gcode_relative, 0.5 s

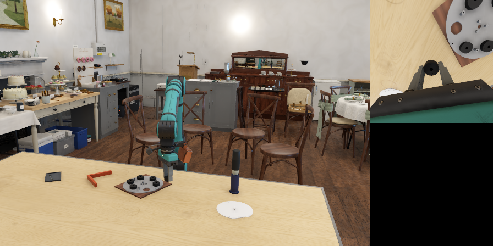R 739 -148 96, 0 2 -100, -94 -33 -1, 35. Base. Camera 2099 -322 671, -96 17 -23, 18 98 2

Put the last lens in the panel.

G91 G1 X-46.4 Y-72.5 Z-41.0 A0.2 B0.0 C-5.7 S31.1
